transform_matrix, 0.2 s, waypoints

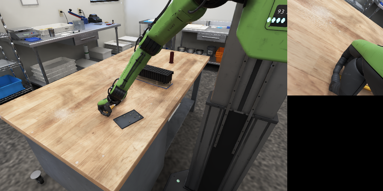R 64 -645 -1, 4 -3 -100, -8 -100 3, 0, tips 18 39 106, 19 52 108, 7 44 64, -10 42 57. Base. Camera 581 -80 606, -73 -42 -54, -50 87 0
matrix: 0.996 -0.078 0.041 0.064 -0.077 -0.997 -0.030 -0.645 0.043 0.026 -0.999 -0.001; gripper: 0.000; thumb: 0.018 0.039 0.106; index: 0.019 0.052 0.108; middle: 0.007 0.044 0.064; ring: -0.010 0.042 0.057
base: 0.000 0.000 0.000

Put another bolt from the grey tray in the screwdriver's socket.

matrix: 0.997 -0.073 0.038 0.064 -0.072 -0.997 -0.033 -0.648 0.040 0.030 -0.999 -0.001; thumb: 0.018 0.042 0.104; index: 0.020 0.050 0.106; ring: -0.010 0.041 0.057
